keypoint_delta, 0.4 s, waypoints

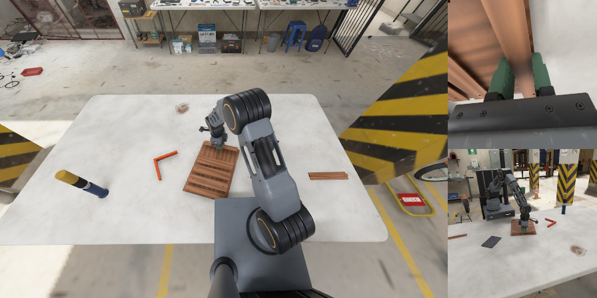R -21 696 487, 12 99 -3, 26 0 96, 27. Base. Camera 733, 0 83 55, 100 0 0

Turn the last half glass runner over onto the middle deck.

R501504501502499509497499492
